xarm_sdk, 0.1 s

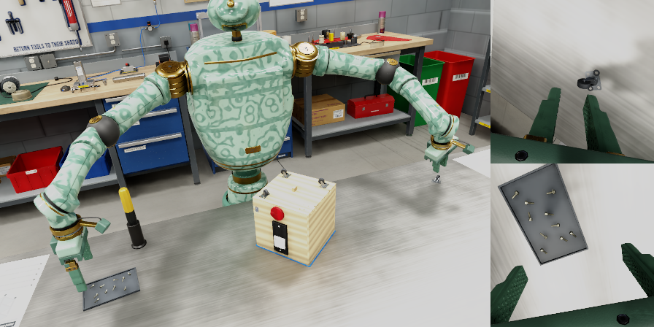R 532 -565 115, -1 -1 -100, 100 0 -1, 105. L 379 635 65, -25 32 -91, 19 -91 -37, 27. Base. Camera 1303 -293 730, -87 19 -46, 26 96 -9
right.set_servo_cartesian([532.4, -565.3, 114.9, -179.7, 0.3, 89.7])
right.set_gripper_position(811)
left.set_servo_cartesian([379.5, 635.4, 64.8, -157.7, 9.3, 15.9])
left.set_gripper_position(208)
base.move(0.0, 0.0, 0.0)

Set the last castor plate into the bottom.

right.set_servo_cartesian([532.5, -565.5, 114.8, -179.7, 0.3, 89.7])
left.set_servo_cartesian([378.4, 638.0, 65.7, -160.8, 2.0, 32.6])
base.move(0.2, 0.0, 0.0)
